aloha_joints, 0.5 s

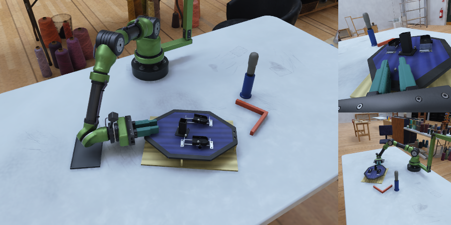R joints 49 69 -1 74 9 139 -22, 390 -179 64, 28 96 -3, 96 -28 0, 20. Camera 1015 -469 768, -64 36 -68, 49 87 -1
[0.852, 1.199, -0.023, 1.300, 0.154, 2.421, -0.380, 0.21]

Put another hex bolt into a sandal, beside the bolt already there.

[0.852, 1.199, -0.023, 1.300, 0.154, 2.422, -0.380, 0.03]
